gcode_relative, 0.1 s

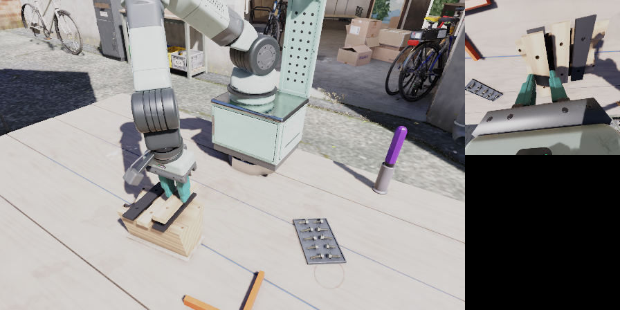R 442 36 164, -19 -5 -98, 16 -99 2, 29. Camera 817 419 596, -71 -45 -53, -55 84 2

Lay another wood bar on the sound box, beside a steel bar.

G91 G1 X-2.1 Y10.0 Z-5.7 A0.0 B0.0 C0.0 S20.4
